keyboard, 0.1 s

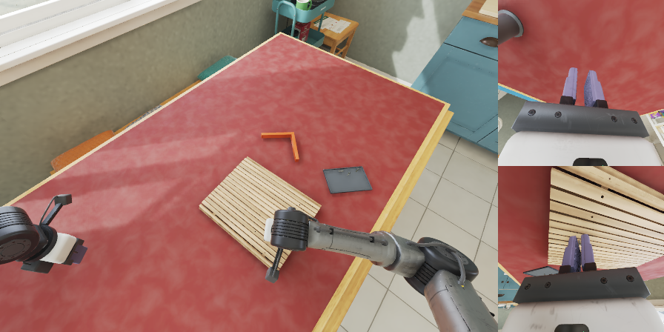R 89 617 164, 3 98 22, -99 0 16, 6. L -421 550 99, 0 100 0, 99 0 -15, 16. Base. Head 0 58. Camera 679, 0 84 54, 100 0 0

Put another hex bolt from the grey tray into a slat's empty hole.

R> f3 x6
